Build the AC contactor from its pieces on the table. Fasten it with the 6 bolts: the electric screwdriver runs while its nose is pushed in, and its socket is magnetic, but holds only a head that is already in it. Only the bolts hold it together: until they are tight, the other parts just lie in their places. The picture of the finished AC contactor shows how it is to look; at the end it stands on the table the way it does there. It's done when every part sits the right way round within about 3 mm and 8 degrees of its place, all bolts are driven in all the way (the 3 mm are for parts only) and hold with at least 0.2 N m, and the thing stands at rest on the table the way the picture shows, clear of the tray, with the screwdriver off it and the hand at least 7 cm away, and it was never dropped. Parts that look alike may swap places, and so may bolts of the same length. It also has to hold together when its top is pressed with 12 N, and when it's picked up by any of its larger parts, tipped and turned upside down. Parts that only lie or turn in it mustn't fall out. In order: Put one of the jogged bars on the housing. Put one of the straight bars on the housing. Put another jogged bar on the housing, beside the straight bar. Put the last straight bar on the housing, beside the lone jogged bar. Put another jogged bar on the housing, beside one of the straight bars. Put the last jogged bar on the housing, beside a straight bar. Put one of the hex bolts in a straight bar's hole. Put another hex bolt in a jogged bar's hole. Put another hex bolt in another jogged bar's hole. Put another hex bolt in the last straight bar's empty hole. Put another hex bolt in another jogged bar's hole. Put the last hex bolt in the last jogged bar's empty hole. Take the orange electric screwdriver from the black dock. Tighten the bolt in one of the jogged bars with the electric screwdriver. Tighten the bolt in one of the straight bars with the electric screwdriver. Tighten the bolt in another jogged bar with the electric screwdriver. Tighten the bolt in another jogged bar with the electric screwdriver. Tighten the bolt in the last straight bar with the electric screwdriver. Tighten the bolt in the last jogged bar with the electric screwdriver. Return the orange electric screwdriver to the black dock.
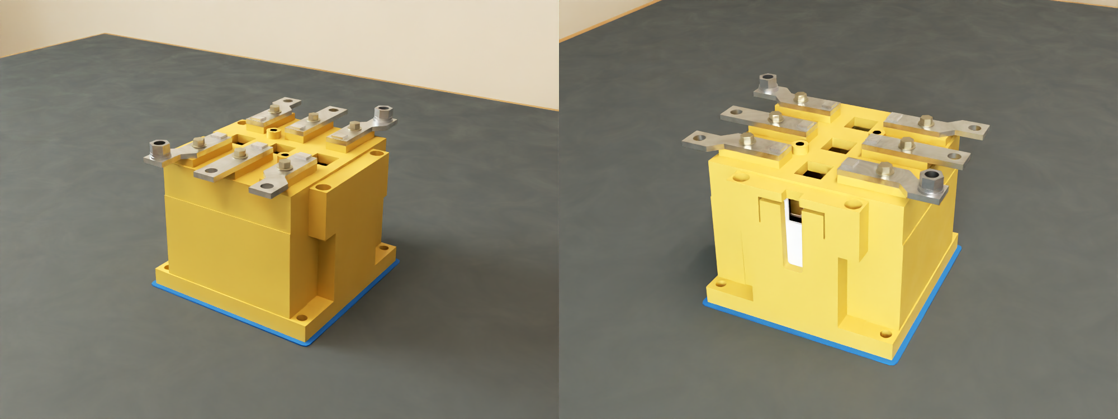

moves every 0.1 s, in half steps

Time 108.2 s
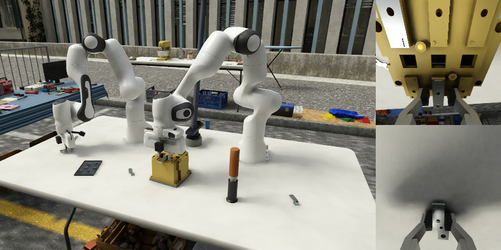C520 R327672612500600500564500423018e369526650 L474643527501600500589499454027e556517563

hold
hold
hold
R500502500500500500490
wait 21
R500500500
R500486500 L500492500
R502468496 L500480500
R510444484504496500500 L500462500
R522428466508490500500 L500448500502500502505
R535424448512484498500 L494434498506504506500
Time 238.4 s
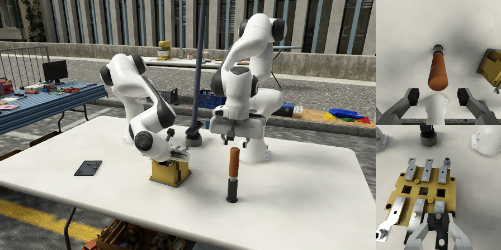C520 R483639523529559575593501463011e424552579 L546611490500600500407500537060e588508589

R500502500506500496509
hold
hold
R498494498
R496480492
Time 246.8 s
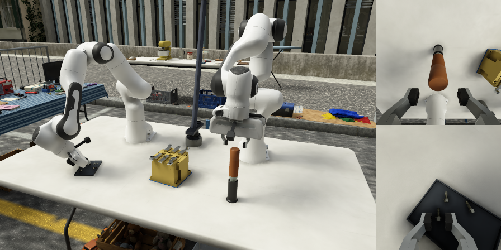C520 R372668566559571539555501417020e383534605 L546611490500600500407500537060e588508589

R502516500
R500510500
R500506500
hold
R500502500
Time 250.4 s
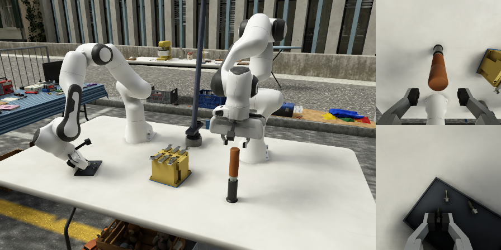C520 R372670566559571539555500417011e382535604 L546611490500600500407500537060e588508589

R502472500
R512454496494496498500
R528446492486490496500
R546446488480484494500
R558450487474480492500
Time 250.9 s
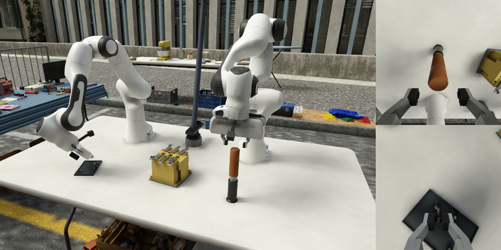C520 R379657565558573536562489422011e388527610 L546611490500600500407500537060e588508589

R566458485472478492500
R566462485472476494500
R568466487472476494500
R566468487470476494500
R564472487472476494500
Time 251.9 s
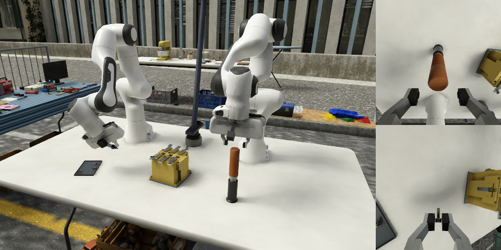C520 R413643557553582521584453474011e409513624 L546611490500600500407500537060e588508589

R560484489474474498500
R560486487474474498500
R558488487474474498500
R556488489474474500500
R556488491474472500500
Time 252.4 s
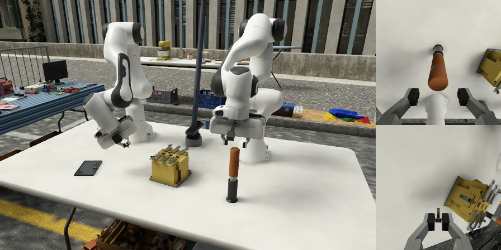C520 R428639554549586514586450507011e417511629 L546611490500600500407500537060e588508589

R556488491474472500500
R554488491474472502500
R554490493474474502500
R556490495474472502500
R556490495474472502500
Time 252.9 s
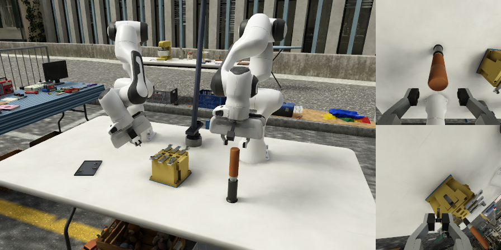C520 R443636552546589505580456540011e424509634 L546611490500600500407500537060e588508589

R554490497476472504500
R554492499476472504500
R554492497476472506500
R554492497476470506500
R554492501476470506500
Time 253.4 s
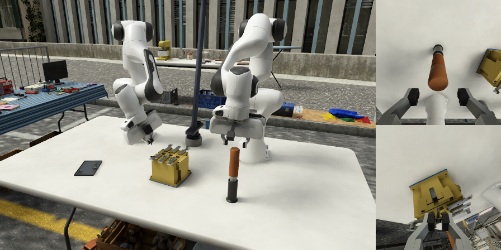C520 R457634551541591497567472569011e428509638 L546611490500600500407500537060e588508589

R554492503476472506500
R554494505478472506500
R552496507478470508500
R552498507478470508500
R550500507480472508500
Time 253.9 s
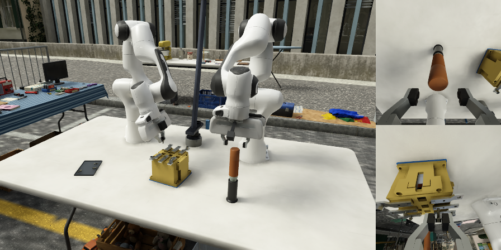C520 R471633553537592489547492588011e432509640 L546611490500600500407500537060e588508589

R542508506484478506500
R530516504488482506500
R518522504
R508522502498496500500
R502514500
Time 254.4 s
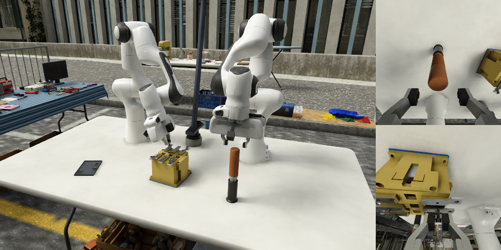C520 R477637554535593486537500593011e432510634 L546611490500600500407500537060e588508589

hold
R500500500
hold
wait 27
R498502498
R498504498
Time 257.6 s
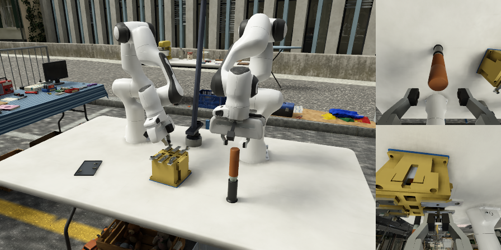C520 R477638554535593486537500593011e432510633 L546611490500600500407500537060e588508589

R500506498
R500506500
R500506500
R500504500
R500504500
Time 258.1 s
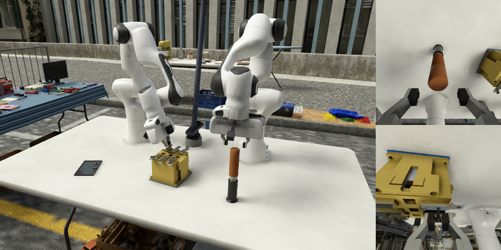C520 R477639554535593486537500593011e431511631 L546611490500600500407500537060e588508589

R500504500
hold
hold
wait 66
R500500500498500498500
R500502500494500490500
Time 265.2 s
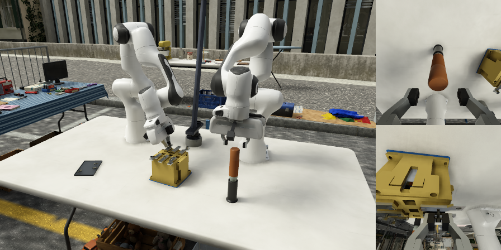C520 R477639554537592485537500593011e431511631 L546611490500600500407500537060e588508589

R498504500494500484500
R498504500496500486500
R500504500496500490515
R500502502498500496509
hold
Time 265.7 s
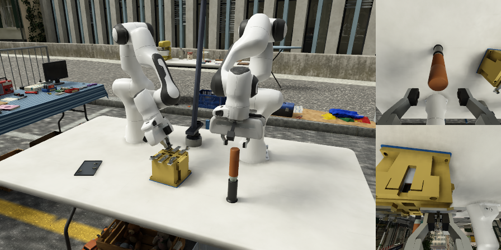C520 R476640554545587482537501593018e430511629 L546611490500600500407500537060e588508589

R500500500
hold
hold
R498494500
R496480502
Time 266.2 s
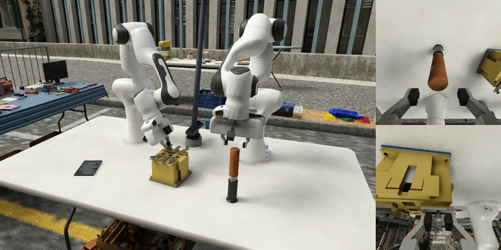C520 R476639554545588482537500593020e431511629 L546611490500600500407500537060e588508589

R490470502502502498500
R484470500506508496500
R474476498512514496500
R466484496518520494500
R458492496522524492500
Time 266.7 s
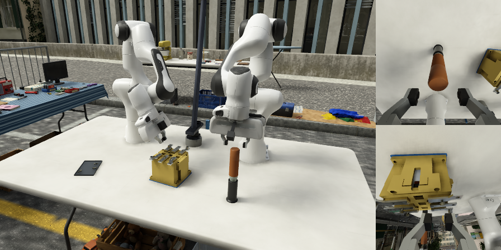C520 R470633553546587486547489587020e432509640 L546611490500600500407500537060e588508589

R454500494524526490500
R454502496524528492500
R452506495526528492500
R452506495526528494500
R452508497526528494500
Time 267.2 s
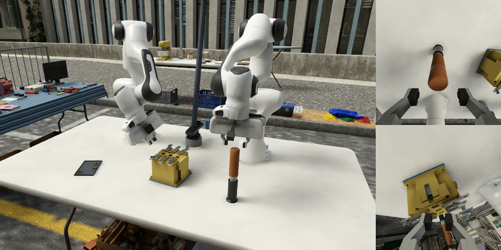C520 R458634552550587493566467567020e429509638 L546611490500600500407500537060e588508589

R454510500526526494500
R452512501528526494500
R452514501528528496500
R450514501526528498500
R450516503526526498500
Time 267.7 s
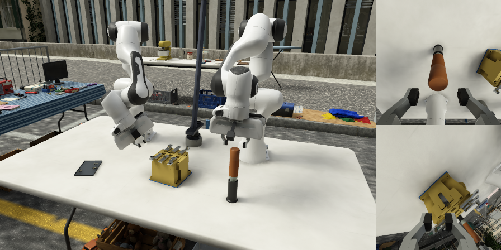C520 R445638553552585502578451538020e424510633 L546611490500600500407500537060e588508589

R448516505528526498500
R446516505528526498500
R446518507528526498500
R448518507528526498500
R448518509528526500500
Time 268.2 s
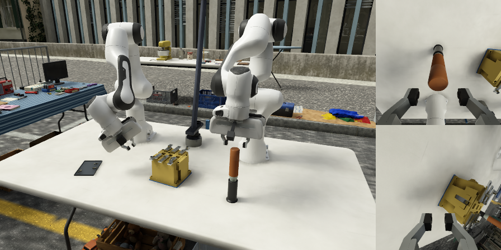C520 R431642554555583510583444505020e417511627 L546611490500600500407500537060e588508589

R446516509528526502500
R446516511528526502500
R444518511530526502500e460512480
R444520513530524502500
R444520513528524502500
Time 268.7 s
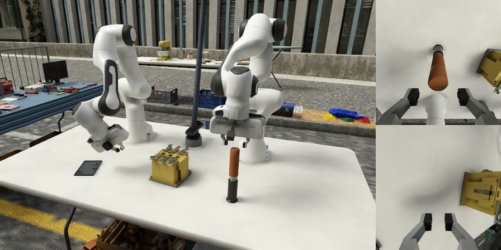C520 R416647557557580519581449471020e408514622 L546611490500600500407500537060e588508589

R444518515528524504500
R444518515530524504500
R444516513530524504500
R444518515530524506500
R442518515530524506500
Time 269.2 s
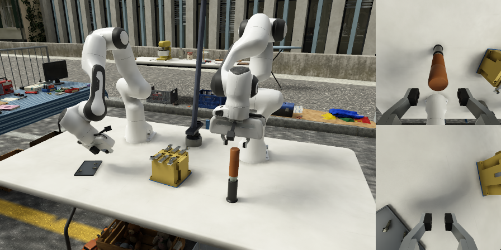C520 R401652561558577527573465441020e399518618 L546611490500600500407500537060e588508589

R444520515530522506500
R444520515530522508500
R444522517530522508500
R442526517530522508500
R446532517528520508500
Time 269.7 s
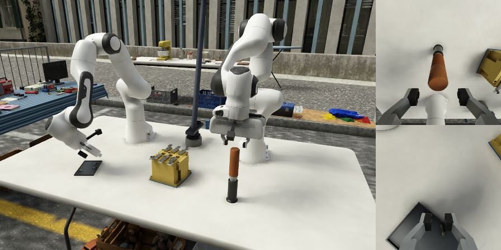C520 R386658566560572535559489420020e391524612 L546611490500600500407500537060e588508589

R456538514524518508500
R468540512518512506500
R482534506510506504500
R494522500
hold
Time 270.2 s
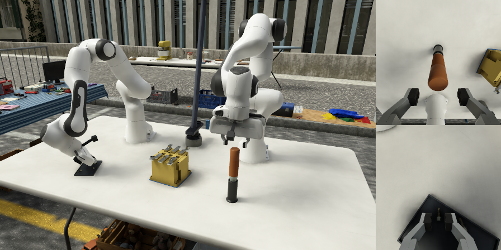C520 R380666568560571538553501415020e385530607 L546611490500600500407500537060e588508589

R500502500
hold
hold
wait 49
R500504500
R500510500500502500500
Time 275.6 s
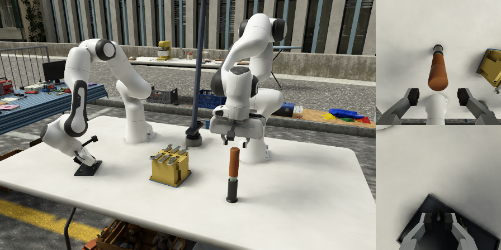C520 R380666568560571538553500415020e385531607 L546611490500600500407500537060e588508589

R500516500
R500516500
R500512500
R500508500
hold
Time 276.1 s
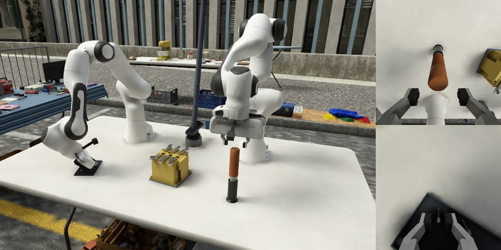C520 R380670568560571537552500415020e384533605 L546611490500600500407500537060e588508589

R500502500
R500500500500500500480
hold
hold
hold
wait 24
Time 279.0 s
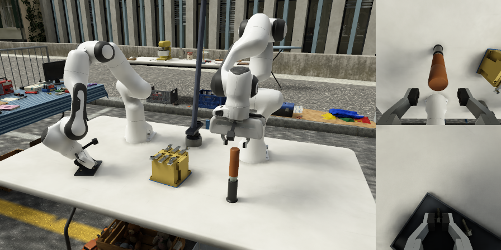C520 R380670568560571537552500415011e384533605 L546611490500600500407500537060e588508589

R500486500
R500470500
R512450494494496498500
R532438488486488496500
R550434485478482494500
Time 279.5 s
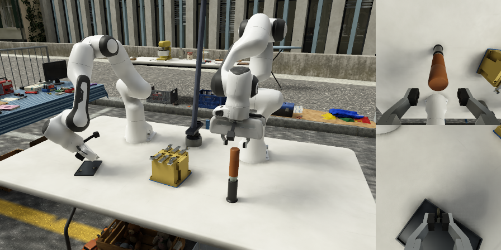C520 R385659566559572535557493418011e389527610 L546611490500600500407500537060e588508589

R558440483474478494500
R562450483472478492500
R564456481470476492500
R564462481470476494500
R564464481472476496500
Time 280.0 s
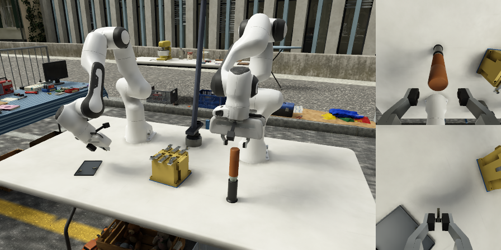C520 R401646561557577529572470437011e401517619 L546611490500600500407500537060e588508589

R562468483472476496500
R562470483472476494500
R562474483472474496500
R562476483472474498500
R560478483472474498500
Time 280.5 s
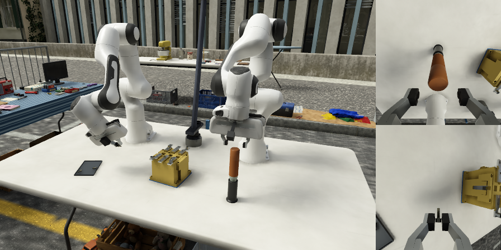C520 R418639557553582521583455466011e411512626 L546611490500600500407500537060e588508589

R560480483472474498500
R558482485472474498500
R558484485472474498500
R558486485474474500500
R560488485474472500500
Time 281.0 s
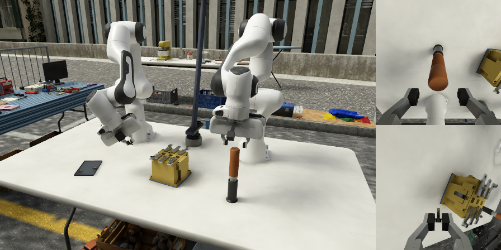C520 R433635553550585514586450499011e419510631 L546611490500600500407500537060e588508589

R558488487474472500500
R558490487474472502500
R558492487474472502500
R556494489474472502500
R554496493474472502500
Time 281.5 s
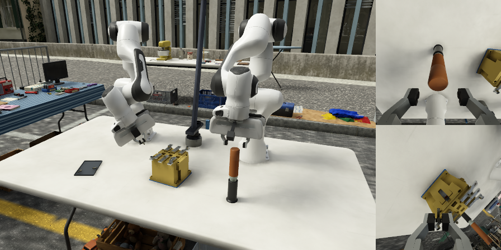C520 R448633549547588506582454534011e424509634 L546611490500600500407500537060e588508589

R556494493474472504500
R556494493476472504500
R556496495476472506500
R554496499476472506500
R554496499476470506500
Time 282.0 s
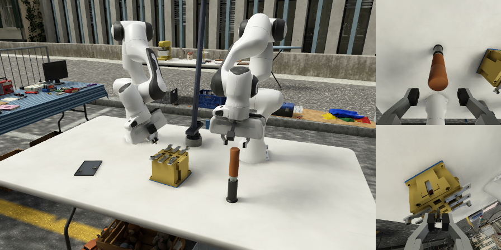C520 R463632548542591498571469563011e428509636 L546611490500600500407500537060e588508589

R554496499476470506500
R554498501478470506500
R552498503478470508500
R552500503478470508500
R552504503478470508500
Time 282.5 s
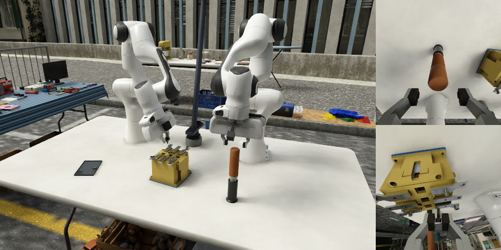C520 R477631548537592490551488585011e431510636 L546611490500600500407500537060e588508589

R550508503480472508500
R542514504482476506500
R532520502486482506500
R520526502
R508524500
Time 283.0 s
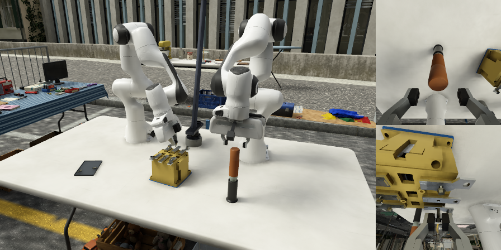C520 R486636549535593485537501593011e431511629 L546611490500600500407500537060e588508589

R500516500
hold
hold
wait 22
R500502500
R498506498
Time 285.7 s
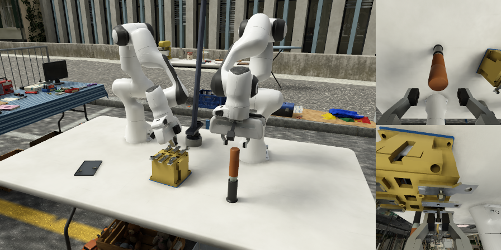C520 R485637549535593485537501593011e431512626 L546611490500600500407500537060e588508589

R498508498
R500506500
R502504500
R500504500
R500506500
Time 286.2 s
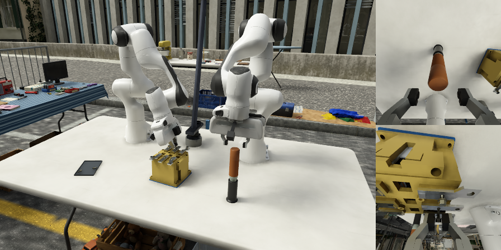C520 R485639549535593485537501593011e430513624 L546611490500600500407500537060e588508589

R500504500498498500500
hold
R500500500500500500500
hold
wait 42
R500502500498500494500
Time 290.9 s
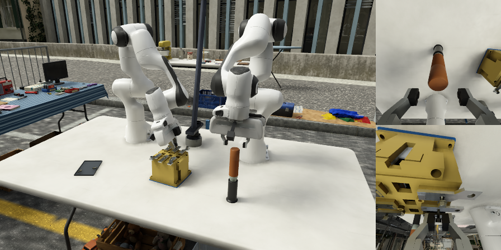C520 R485639549535592485537501593011e430513624 L546611490500600500407500537060e588508589

R500502500494500486500e480506482
R500504500492500484500
R500504500494500486514
R500504500498500492509
hold
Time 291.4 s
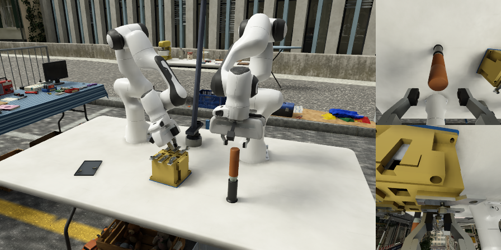C520 R485640549545587480537502593023e425515618 L546611490500600500407500537060e588508589

hold
hold
R496488502
R494472502
R480464500500496502500
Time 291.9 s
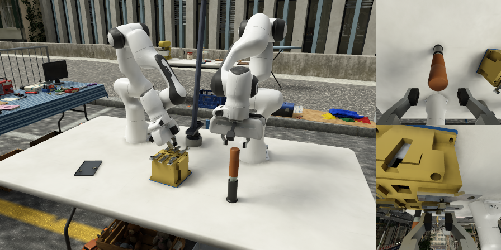C520 R484638549545587481537502593020e427513623 L546611490500600500407500537060e588508589

R458468500500488502503
R428480493502478504500
R406494489502468506496
R392510491502464506500
R390520495502462506500
